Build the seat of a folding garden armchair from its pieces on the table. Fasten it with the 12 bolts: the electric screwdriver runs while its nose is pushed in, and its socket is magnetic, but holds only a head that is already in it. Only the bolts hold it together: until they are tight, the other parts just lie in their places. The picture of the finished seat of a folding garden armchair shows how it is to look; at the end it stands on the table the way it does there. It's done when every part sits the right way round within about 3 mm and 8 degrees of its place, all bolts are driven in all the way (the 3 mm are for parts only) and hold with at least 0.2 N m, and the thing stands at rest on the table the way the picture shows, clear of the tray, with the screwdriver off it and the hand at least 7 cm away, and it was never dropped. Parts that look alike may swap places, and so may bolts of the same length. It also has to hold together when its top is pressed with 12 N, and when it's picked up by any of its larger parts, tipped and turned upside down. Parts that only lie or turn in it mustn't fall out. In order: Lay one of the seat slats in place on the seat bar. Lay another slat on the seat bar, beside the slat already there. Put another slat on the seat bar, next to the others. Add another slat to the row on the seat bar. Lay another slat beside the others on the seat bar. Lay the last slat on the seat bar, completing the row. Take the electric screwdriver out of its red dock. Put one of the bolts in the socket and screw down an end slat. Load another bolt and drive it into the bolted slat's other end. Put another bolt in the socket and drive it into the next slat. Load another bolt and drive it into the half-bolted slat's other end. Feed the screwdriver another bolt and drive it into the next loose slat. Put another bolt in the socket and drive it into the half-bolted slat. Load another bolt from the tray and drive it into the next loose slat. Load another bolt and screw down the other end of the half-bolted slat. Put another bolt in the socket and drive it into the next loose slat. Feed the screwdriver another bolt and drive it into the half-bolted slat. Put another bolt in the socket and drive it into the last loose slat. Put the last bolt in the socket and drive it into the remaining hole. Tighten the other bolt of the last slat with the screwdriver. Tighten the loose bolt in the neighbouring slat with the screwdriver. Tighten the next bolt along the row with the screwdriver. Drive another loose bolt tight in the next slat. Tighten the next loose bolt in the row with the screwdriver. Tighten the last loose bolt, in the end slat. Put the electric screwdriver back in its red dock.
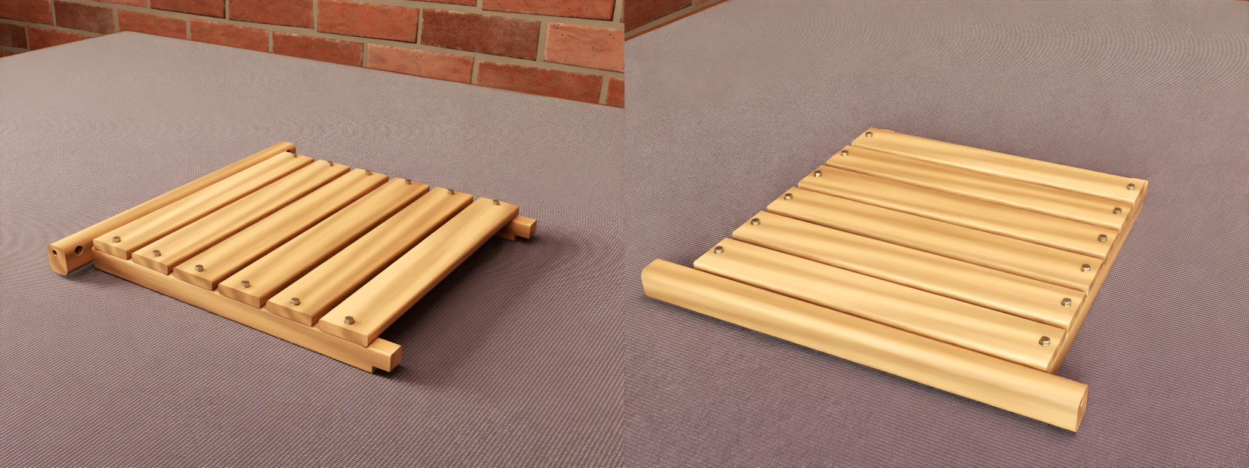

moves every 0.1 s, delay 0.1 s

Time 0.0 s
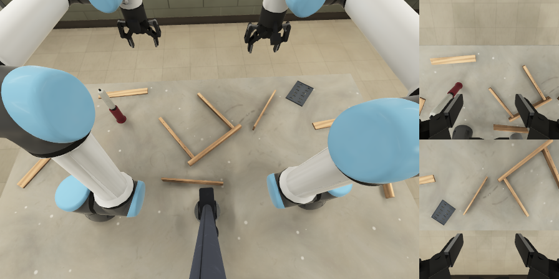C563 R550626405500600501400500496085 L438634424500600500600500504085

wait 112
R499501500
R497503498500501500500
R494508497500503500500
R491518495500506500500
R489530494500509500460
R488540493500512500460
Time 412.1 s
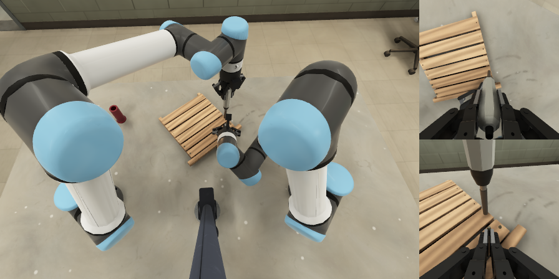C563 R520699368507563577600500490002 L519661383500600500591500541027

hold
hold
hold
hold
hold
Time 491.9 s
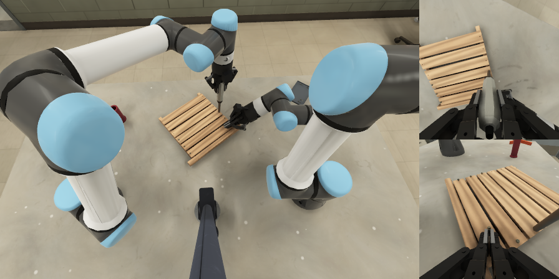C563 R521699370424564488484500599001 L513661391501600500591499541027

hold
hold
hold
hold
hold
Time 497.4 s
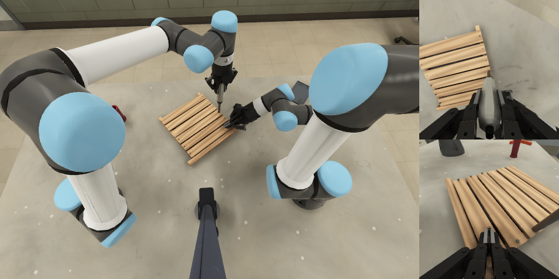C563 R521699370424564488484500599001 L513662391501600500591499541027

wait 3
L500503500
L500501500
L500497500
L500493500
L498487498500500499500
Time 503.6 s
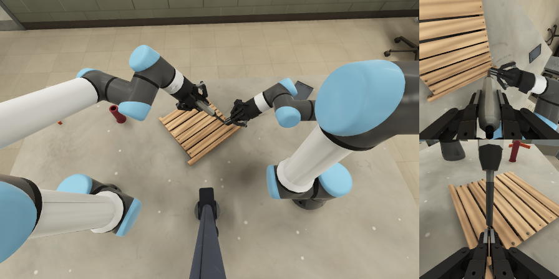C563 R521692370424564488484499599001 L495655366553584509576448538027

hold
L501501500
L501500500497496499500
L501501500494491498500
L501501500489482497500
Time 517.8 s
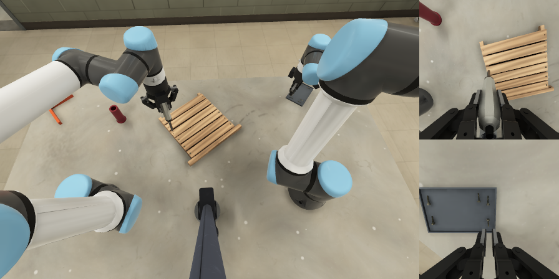C563 R608700417500600500439500421010 L458655364501600500591499541027

hold
R500502501 L500500499
R501504501
R501505501 L501500499
R501505501 L501500498
R501506501 L501501498
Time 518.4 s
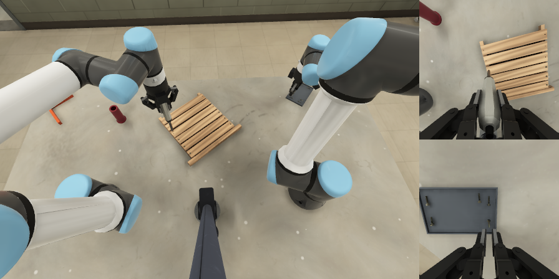C563 R608701418500600500439500421010 L458656364501600500591499541027

R501507501 L501500498
R501507500 L501500498
R500505500 L501501498
R500503500
R500503500 L501501499
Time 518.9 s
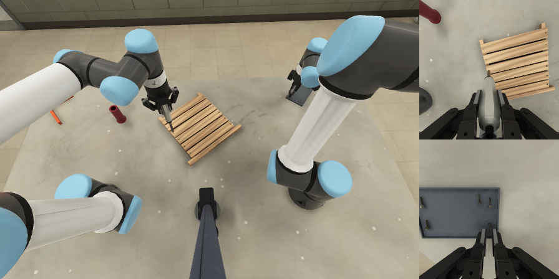C563 R609704418500600500439500421010 L458656362501600500591499541027

hold
R500502500 L500501499
R501502501
R501502501 L500501500
R501502501
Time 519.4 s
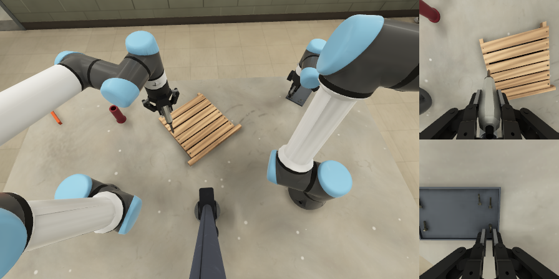C563 R609706418500600500439500421010 L459657362501600500591499541027

R501502501500500500503 L500501500
R501501500500500500503
R500501500500500500495 L500501500
L500501500
hold
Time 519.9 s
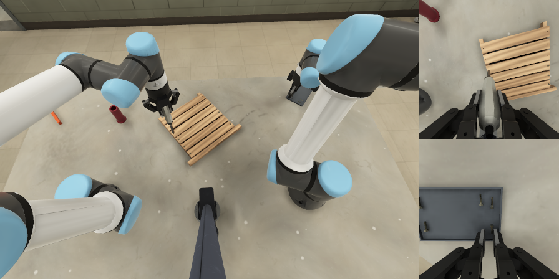C563 R609706419500600500439500421013 L459658362501600500591499541027

hold
hold
hold
hold
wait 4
R501500499
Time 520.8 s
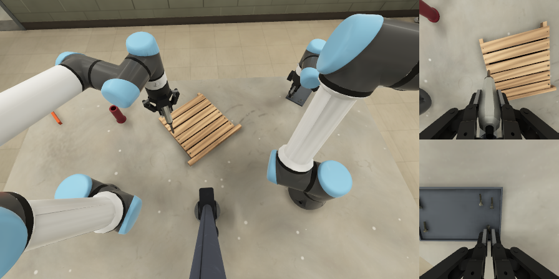C563 R609706419500600500439500421005 L459658362501600500591499541027

R502500499
R502500499
R502501499
R501501499
hold
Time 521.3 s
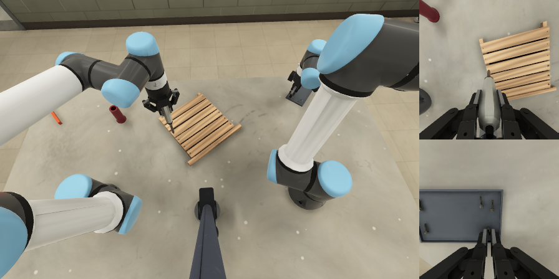C563 R610706418500600500439500420005 L459658362501600500591499541027

R500501500
hold
R500502500
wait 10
R500501500
hold
R500500500
hold
hold
R500500500500500500495
hold
hold
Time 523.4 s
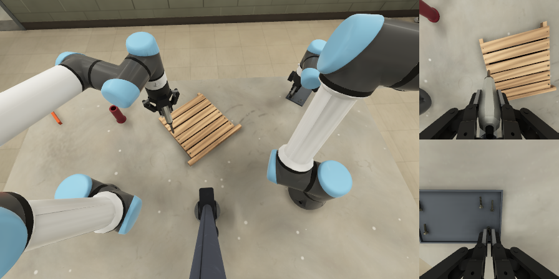C563 R610706418500600500439500421005 L459658362501600500591499541027

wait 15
L500500500
hold
L499500501
hold
L499500500
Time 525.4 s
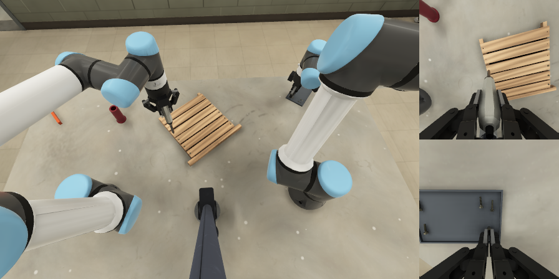C563 R610706418500600500439500421002 L458658362501600500591499541027

hold
L500499499
L500500498
hold
L501500499
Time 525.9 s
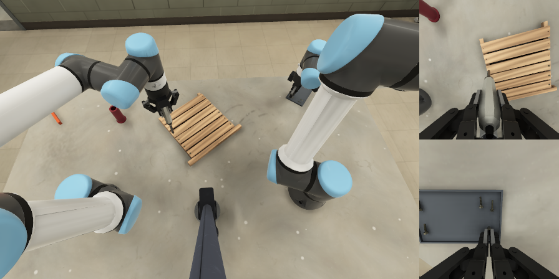C563 R610706418500600500439500421002 L458658362501600500591499541027

L502500500
hold
L501501501
L501501501
L501500501
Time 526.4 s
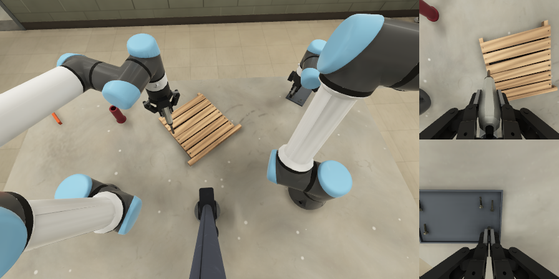C563 R610706418500600500439500421002 L459659362501600500591499541027

L500500502
hold
L499500501
L499500501
L499501501
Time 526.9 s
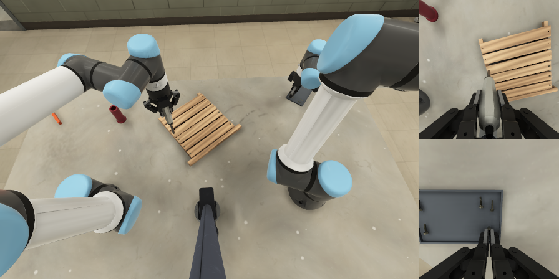C563 R610706418500600500439500421002 L459660362501600500591499541027

L499501500
L498500499
L498500499
L500501499
L502501499
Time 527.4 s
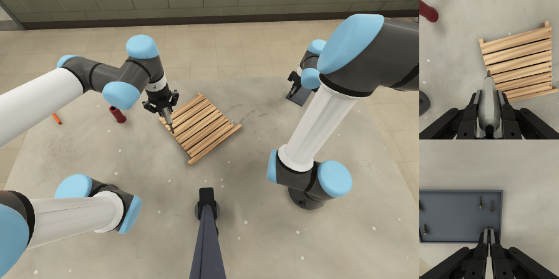C563 R610706418500600500439500421002 L458660362501600500591499541027

hold
hold
hold
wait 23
R500499500 L501500499
R500497500 L501499500
